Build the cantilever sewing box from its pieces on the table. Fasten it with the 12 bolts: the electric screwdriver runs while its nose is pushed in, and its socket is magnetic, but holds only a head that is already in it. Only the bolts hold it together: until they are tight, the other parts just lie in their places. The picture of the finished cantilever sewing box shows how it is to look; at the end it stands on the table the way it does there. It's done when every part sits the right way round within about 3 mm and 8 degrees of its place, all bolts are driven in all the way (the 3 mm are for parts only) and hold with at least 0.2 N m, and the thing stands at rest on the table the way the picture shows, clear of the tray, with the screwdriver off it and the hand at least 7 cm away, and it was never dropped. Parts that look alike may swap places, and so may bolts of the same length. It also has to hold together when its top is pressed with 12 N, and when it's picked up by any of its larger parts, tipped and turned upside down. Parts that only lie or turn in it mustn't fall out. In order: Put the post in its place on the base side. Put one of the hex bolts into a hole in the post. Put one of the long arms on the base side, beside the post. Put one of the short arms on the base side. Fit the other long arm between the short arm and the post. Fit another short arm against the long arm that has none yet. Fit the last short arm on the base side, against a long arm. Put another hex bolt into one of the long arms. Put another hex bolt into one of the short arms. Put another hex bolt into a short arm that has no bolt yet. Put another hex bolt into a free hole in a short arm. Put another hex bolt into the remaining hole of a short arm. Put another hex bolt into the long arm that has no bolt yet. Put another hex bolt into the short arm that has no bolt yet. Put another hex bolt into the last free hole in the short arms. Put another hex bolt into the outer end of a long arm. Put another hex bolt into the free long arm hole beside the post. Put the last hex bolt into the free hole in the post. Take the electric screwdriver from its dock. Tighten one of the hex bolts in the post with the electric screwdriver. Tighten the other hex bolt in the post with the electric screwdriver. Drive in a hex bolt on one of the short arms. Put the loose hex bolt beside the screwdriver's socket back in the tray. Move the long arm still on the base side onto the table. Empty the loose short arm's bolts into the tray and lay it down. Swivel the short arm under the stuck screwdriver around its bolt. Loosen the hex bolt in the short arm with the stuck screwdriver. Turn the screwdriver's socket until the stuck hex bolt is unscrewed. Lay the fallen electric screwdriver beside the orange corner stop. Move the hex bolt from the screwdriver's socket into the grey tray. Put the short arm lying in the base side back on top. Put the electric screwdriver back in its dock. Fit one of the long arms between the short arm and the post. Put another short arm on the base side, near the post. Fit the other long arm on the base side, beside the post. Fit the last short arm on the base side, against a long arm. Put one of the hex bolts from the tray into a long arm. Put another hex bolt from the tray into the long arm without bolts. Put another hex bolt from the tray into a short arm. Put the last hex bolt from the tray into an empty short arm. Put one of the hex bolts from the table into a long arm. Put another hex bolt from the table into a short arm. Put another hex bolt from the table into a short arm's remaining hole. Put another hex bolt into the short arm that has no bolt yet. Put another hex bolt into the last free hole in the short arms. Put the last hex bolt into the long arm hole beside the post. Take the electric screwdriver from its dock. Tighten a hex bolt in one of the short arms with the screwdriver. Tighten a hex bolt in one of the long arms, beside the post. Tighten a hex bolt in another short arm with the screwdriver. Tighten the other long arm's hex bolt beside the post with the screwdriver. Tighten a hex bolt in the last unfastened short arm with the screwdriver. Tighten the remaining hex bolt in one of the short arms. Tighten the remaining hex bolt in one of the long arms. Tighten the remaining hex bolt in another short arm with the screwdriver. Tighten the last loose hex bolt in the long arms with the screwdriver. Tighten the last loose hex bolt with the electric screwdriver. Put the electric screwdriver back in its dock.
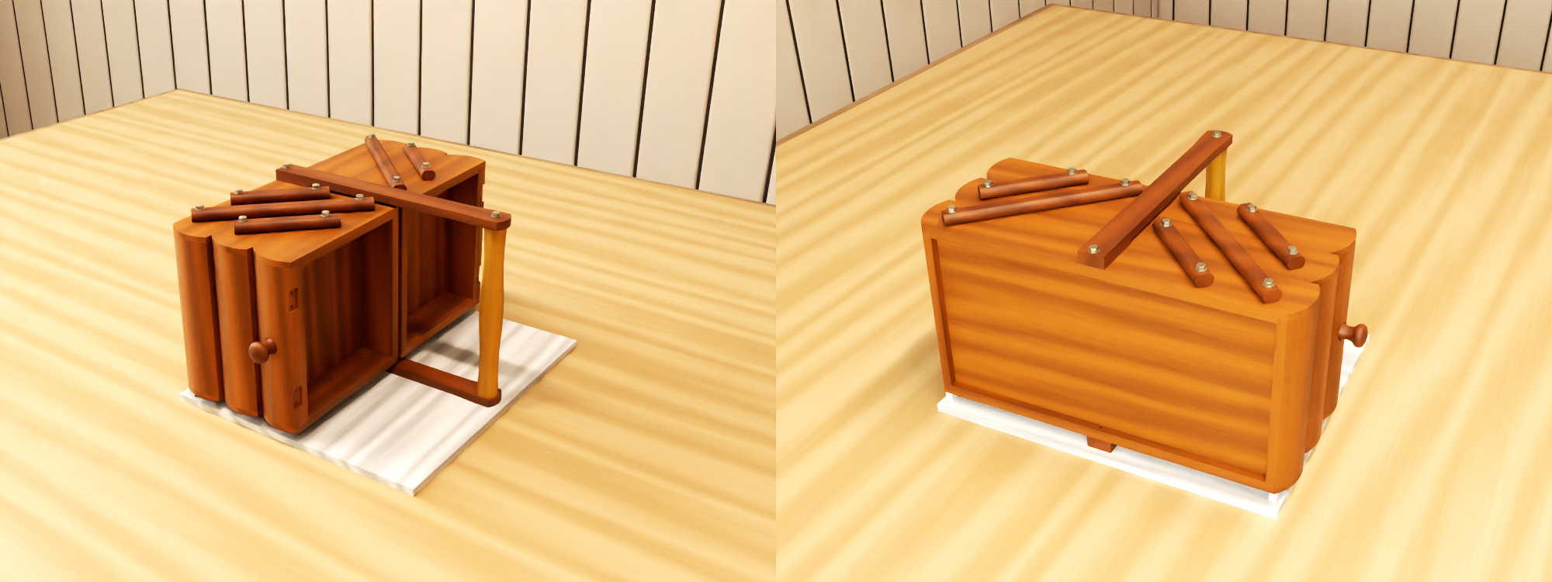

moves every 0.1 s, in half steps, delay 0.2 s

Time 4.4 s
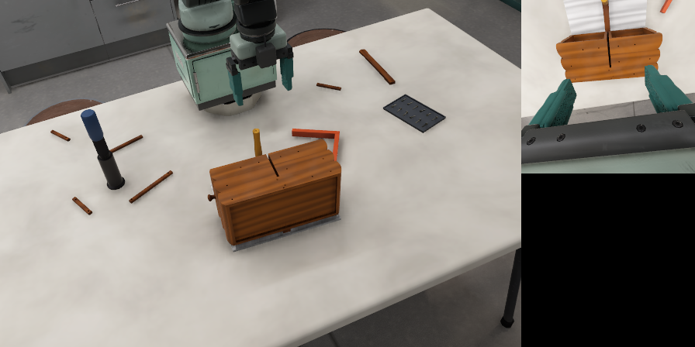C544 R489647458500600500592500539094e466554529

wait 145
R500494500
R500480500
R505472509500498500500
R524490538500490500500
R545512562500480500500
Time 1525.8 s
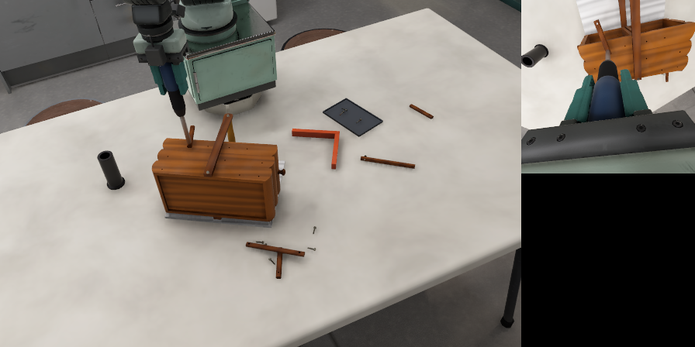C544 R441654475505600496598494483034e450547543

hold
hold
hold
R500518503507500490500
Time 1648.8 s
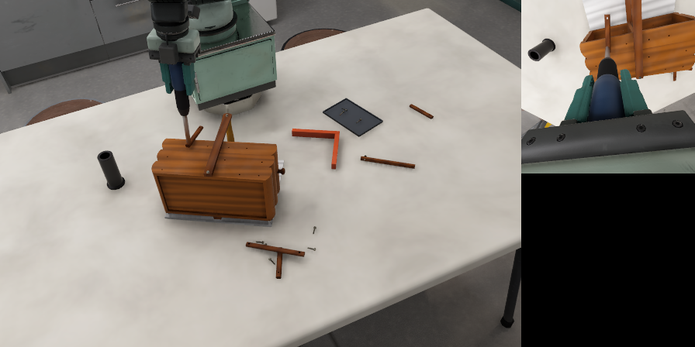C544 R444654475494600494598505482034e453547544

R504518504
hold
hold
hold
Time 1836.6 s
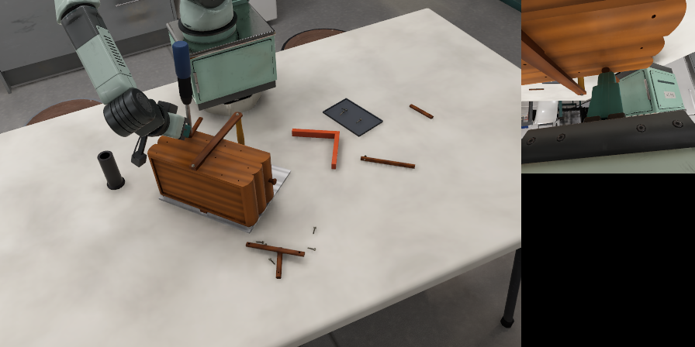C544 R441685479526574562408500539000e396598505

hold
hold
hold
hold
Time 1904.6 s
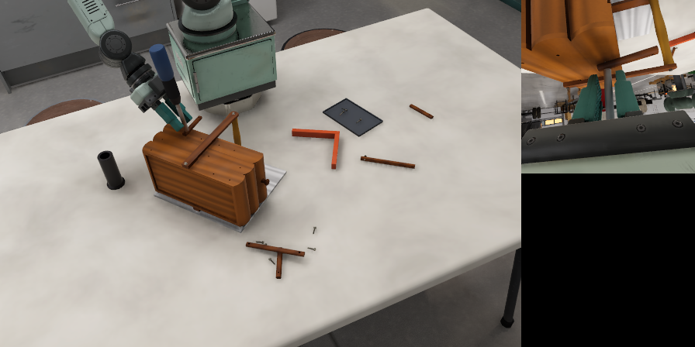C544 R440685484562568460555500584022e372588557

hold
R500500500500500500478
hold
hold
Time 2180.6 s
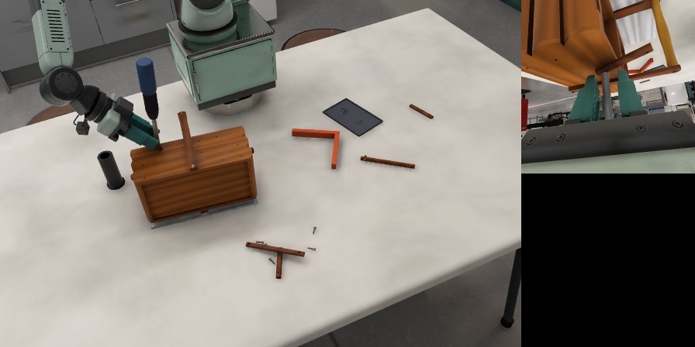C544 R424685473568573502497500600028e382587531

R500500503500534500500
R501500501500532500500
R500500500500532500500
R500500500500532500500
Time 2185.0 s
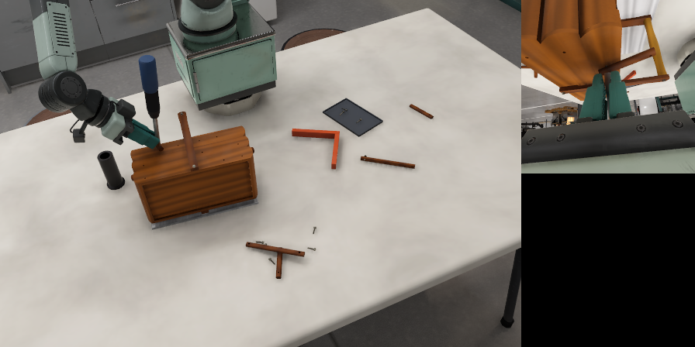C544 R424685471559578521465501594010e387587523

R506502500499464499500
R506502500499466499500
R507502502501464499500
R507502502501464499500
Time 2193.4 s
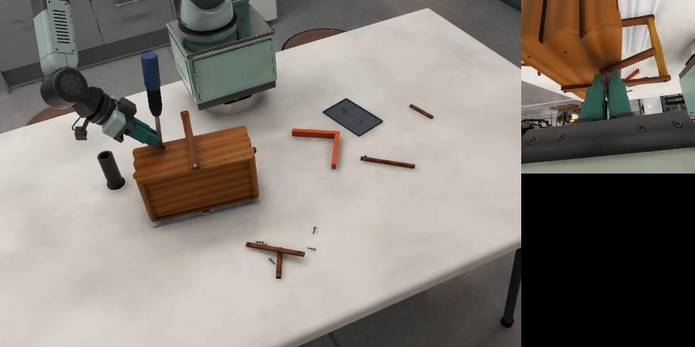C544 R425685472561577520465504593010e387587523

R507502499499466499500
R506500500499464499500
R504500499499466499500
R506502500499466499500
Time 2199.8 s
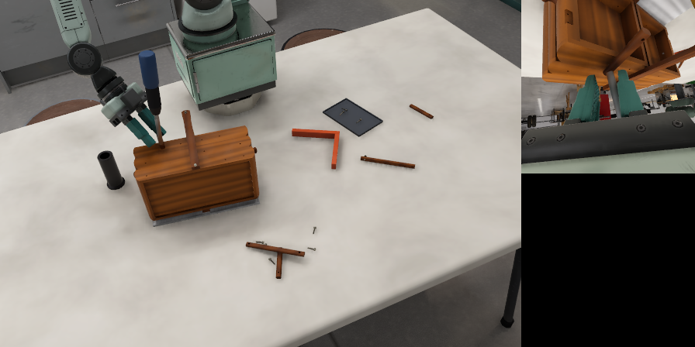C544 R425685473558573465552500586028e381580545

hold
hold
hold
hold
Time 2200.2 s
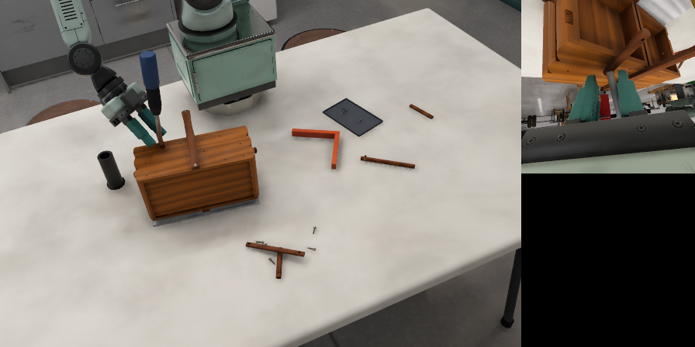C544 R425685473558573465552500586028e381580545

hold
R500500503497500503500
R503500506491500508472
R503500506493500510500
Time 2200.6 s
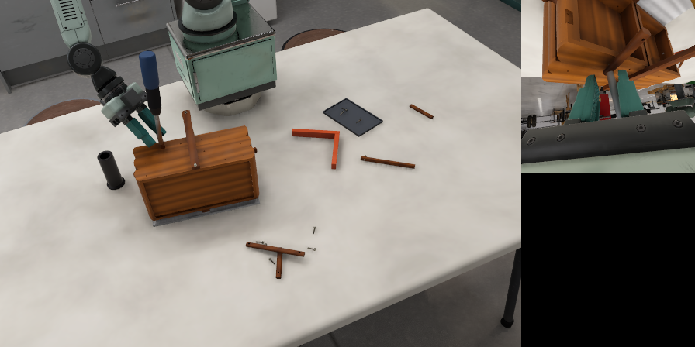C544 R425685473558573464552501586028e381580545

hold
R500500500499500501500
R500500500
R501500499500490500500
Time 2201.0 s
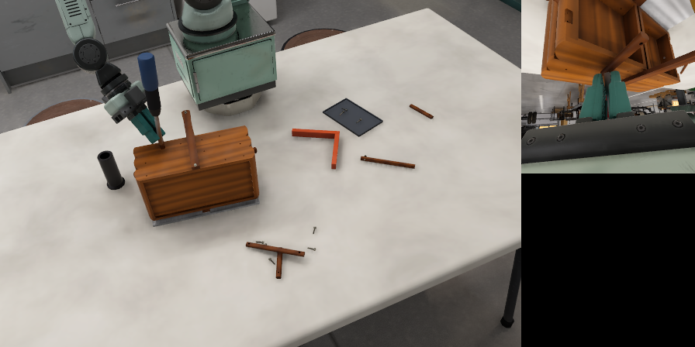C544 R426685474554574461552507585010e381579547

R501500499501476499500
R503500497501466499500
R503500497499464499500
R503500497499466499500
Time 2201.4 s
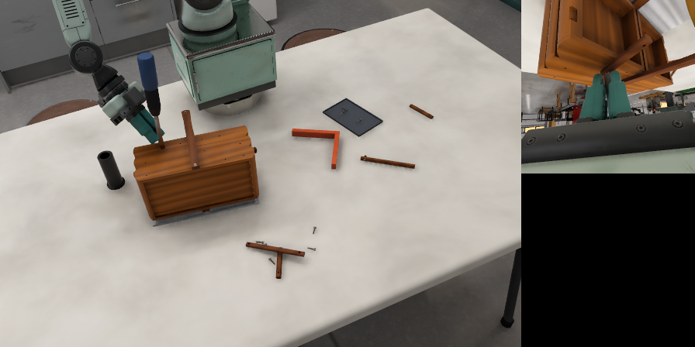C544 R425685474560575471538506592010e382579543

R504500496499466499500
R504500496500464500500
R504500496500464497500
R504500496500464497500
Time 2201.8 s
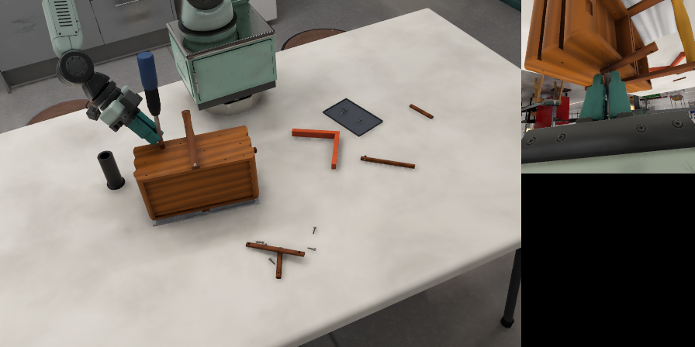C544 R426685474565575487512507599010e383582537

R504500496499466499500
R504498496499466499500
R506498495497466500500
R506498495497466500500
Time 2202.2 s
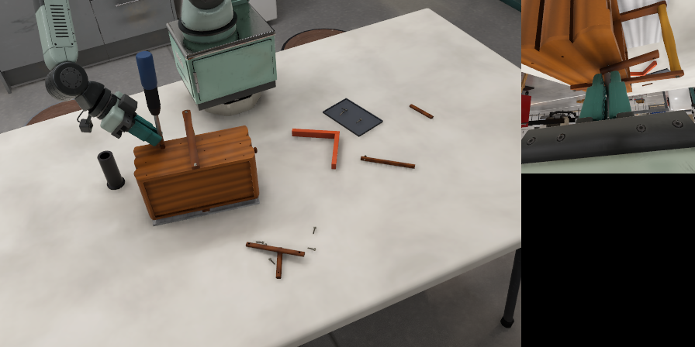C544 R426685473567574506485506599010e384586529

R504498496499466499500
R504500496500466497500
R504500496500466497500
R506500497499466499500
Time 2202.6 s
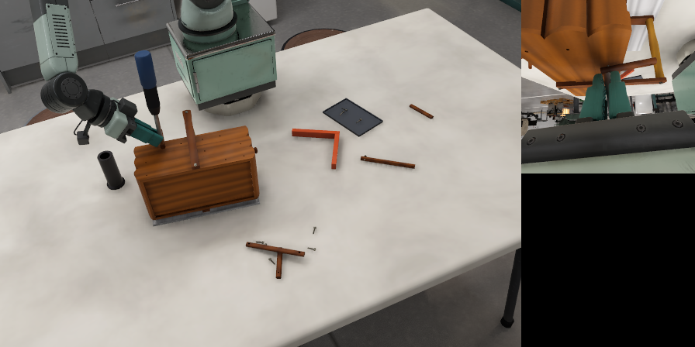C544 R426685473563574523459507591010e386590523

R506498497500464500500
R506498497501464499500
R506500497500468497500
R504500499500466497500
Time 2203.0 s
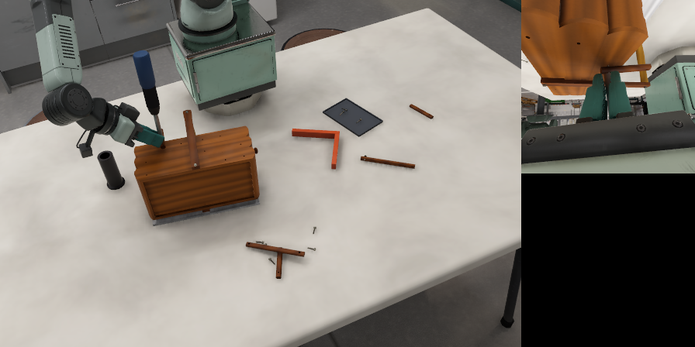C544 R426685473554575539436506577010e389593515

R506500500500466497500
R506498500499464499500
R506498500500464500500
R504498499501466499500
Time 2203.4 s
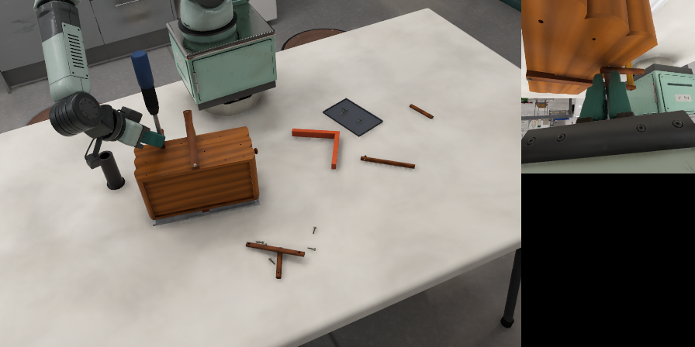C544 R426685473542575551418507557010e393596510

R504500499501466499500
R504500499500464497500
R506500500499464499500
R506498500500474500500
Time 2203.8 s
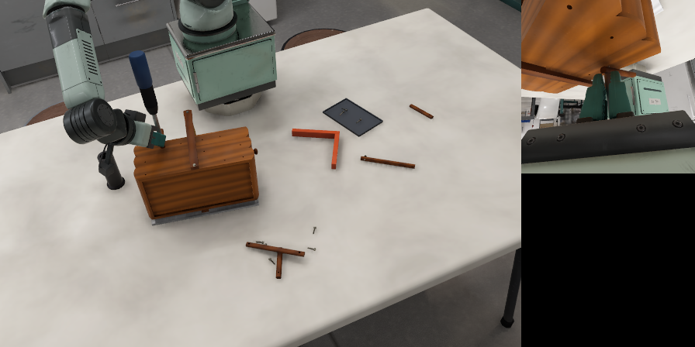C544 R426685473527574561406507533010e398598504

R506498500501490499518
hold
R503498500
R500500500
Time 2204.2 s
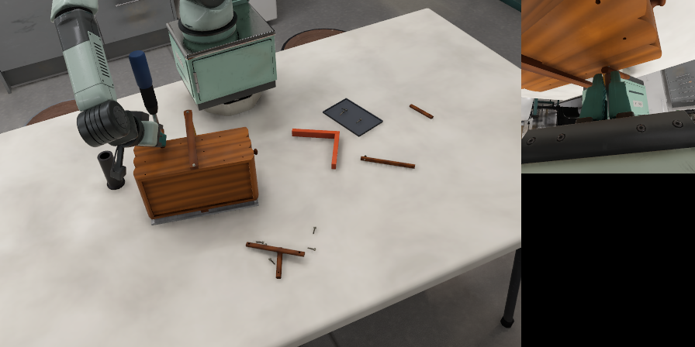C544 R427685473520574564403507522022e400598502

hold
R500500500504508504500
R499500499507522510500
R497500497507530510500
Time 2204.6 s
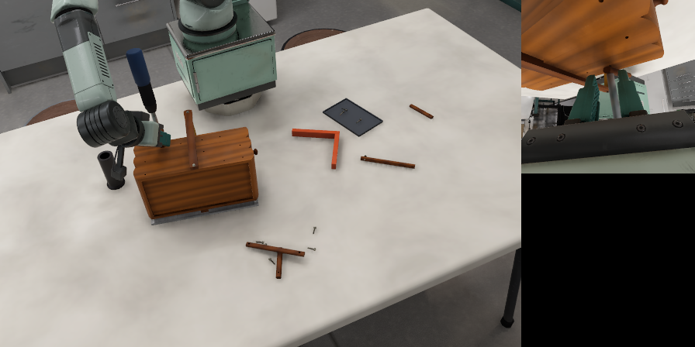C544 R427685473521574564403506525028e400598502

R497500500504534504500
R500500500501534501500
R500500500500532500500
R499500501500534500500
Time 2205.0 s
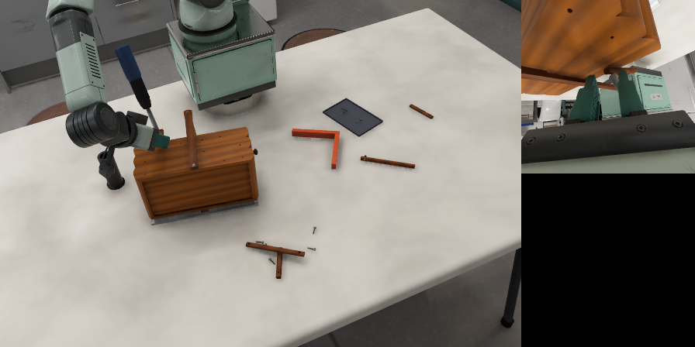C544 R427685472533573560412500547028e398598504

R499500501500534500500
R497500500500532500500
R500500500500532500500
R500500500500534500500
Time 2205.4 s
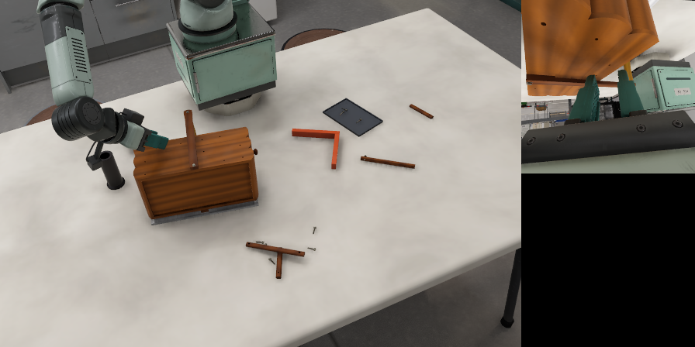C544 R426685472547573550426500568028e393596509

R499500501500534500500
R499500501500532500500
R499500501499532499500
R500500500499534499500
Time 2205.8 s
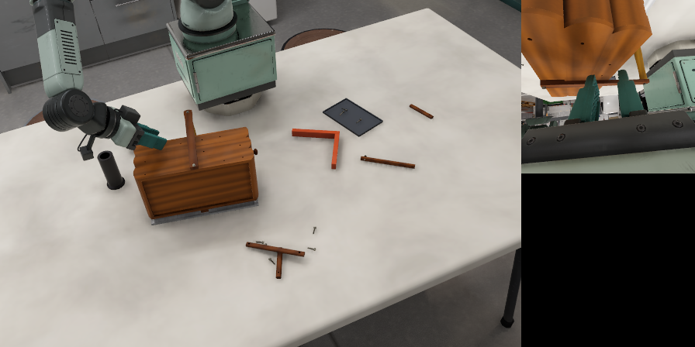C544 R426685473558573537446500584028e389593515

R500500500500534500500
R499500501500532500500
R499500501500532500500
R500498500500532500500
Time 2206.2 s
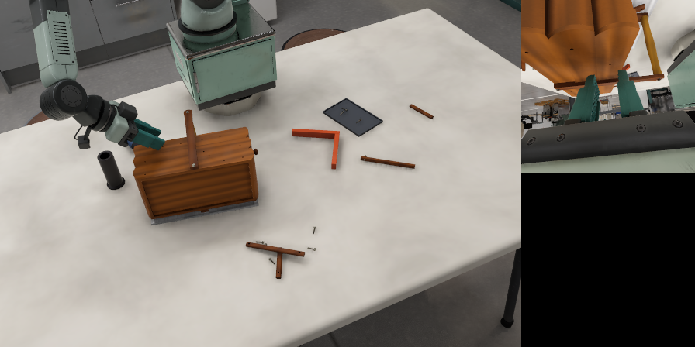C544 R426685473565573521469500595028e386590522

R500498500500534500500
R499500501500534500500
R499500501500532500500
R500500500500532500500
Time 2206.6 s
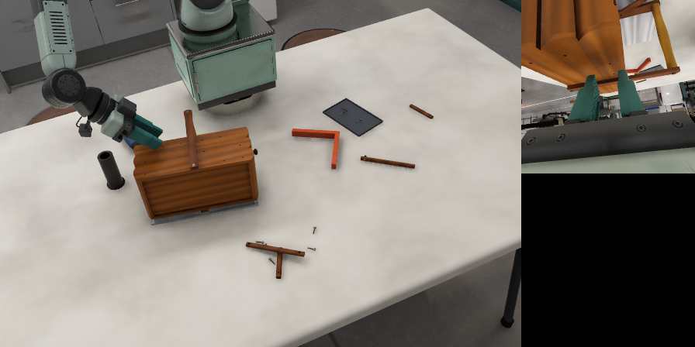C544 R426685473569573505494500600028e384586529

R501500501500532500500
R500500503499532501500
R499500501500532500500
R500500500500532500500
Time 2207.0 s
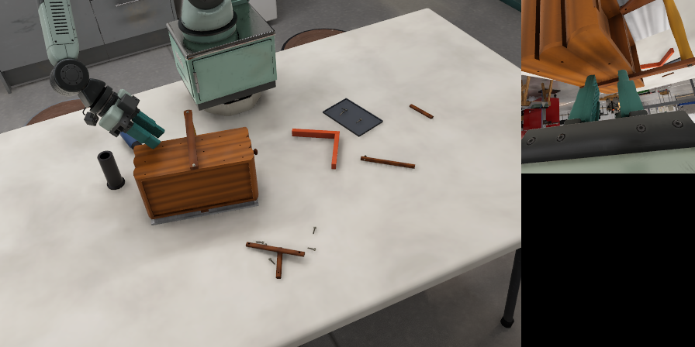C544 R426685473567573487519500598028e383582536

R501500501500532500500
R501500501500532500500
R500498500500532500500
R499500501500524500500
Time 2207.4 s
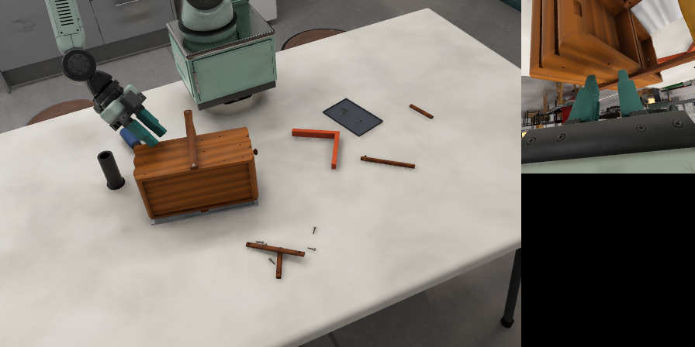C544 R426685473562573471542500591028e382580542

hold
R500500500
hold
hold
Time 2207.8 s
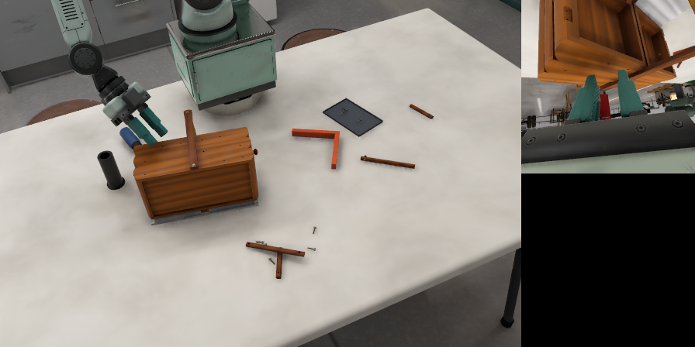C544 R426685473559573465551500586028e381580545

Re491508508
hold
hold
hold
hold
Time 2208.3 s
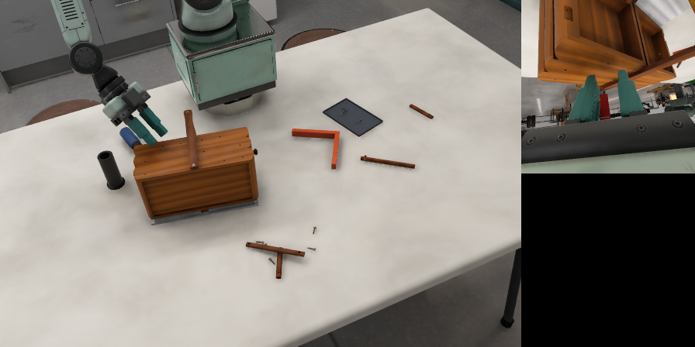C544 R426685473559573465551500586028e380581546

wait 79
R500492500
R500474500
R494462508504506504500
R482458522509518513500
R470472539516530520540
R459500555526540528540
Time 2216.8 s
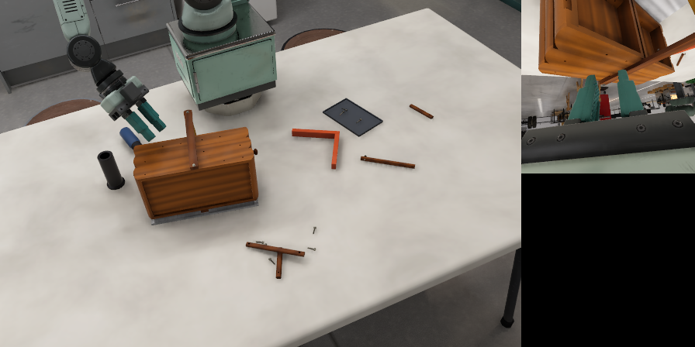C544 R425679475555575464555499584028e387571550

R451522568532546531540
R449530575536548530540
R452532578539548527540
R459532576539546524532
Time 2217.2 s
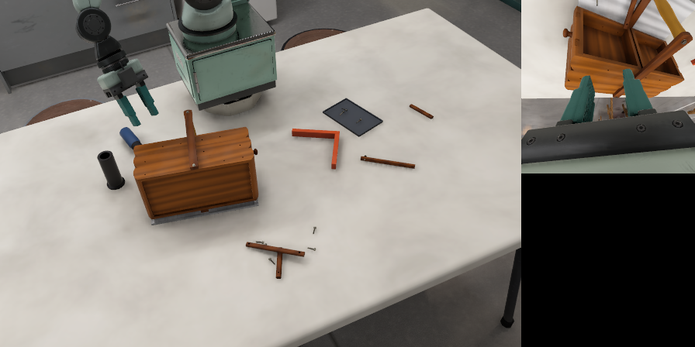C544 R415680487527591468578499563055e407557548

R464528572536542521500
R468522563533536515500
R477520552527528511500
R486520535517518506500
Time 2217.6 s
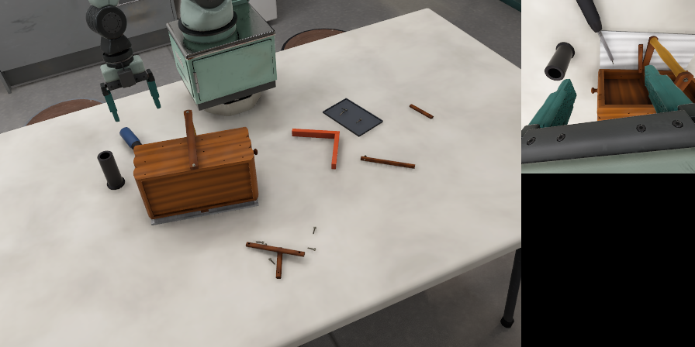C544 R407686502506599486593499537094e420554540

R492516518510508502500
hold
hold
hold
